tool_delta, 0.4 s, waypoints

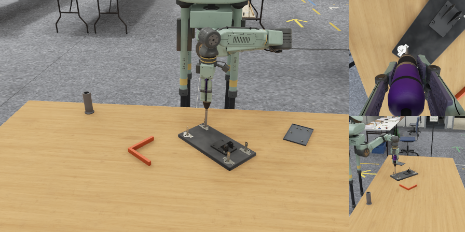R 131 602 1230, 0 100 1, -24 1 -97, 36. Base. Camera 788, 0 50 87, 100 1 0

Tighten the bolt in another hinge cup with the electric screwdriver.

R496503510500500500484 B500500500
